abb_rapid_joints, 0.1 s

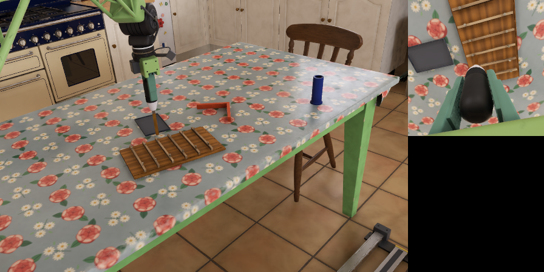R joints 0 47 81 0 52 50, 990 2 181, 1 -1 -100, -76 -66 0, 36. Torso joints 609. Base. Camera 28 -458 633, 83 26 -50, 25 -96 -7
MoveAbsJ [-0.3,46.9,80.7,-0.5,51.9,49.6], vmax, fine, tool0;
g_MoveTo 36.0;
Set_torso [609.0];
Set_base [0.0,0.0,0.0];

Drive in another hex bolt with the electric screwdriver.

MoveAbsJ [-0.3,47.0,80.5,-0.5,52.0,49.6], vmax, fine, tool0;
g_MoveTo 0.0;
